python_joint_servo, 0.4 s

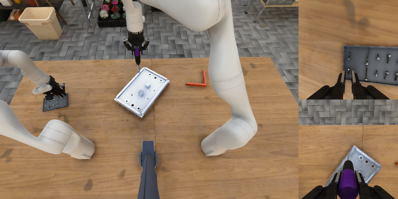R joints 36 44 -5 54 3 81 -41, 529 49 235, 0 1 -100, 0 -100 -1, 31. L joints -71 49 -53 115 47 43 155, 384 524 44, 3 -13 -99, -26 96 -13, 13. Camera -94 -2 808, 49 -1 -87, -2 -100 0
right.servo_j([0.634, 0.769, -0.092, 0.951, 0.056, 1.421, -0.710])
right.gripper.move(0.031)
left.servo_j([-1.242, 0.861, -0.922, 2.011, 0.824, 0.748, 2.709])
left.gripper.move(0.013)

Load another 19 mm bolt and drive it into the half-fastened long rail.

right.servo_j([0.635, 0.774, -0.091, 0.970, 0.058, 1.398, -0.711])
right.gripper.move(0.000)
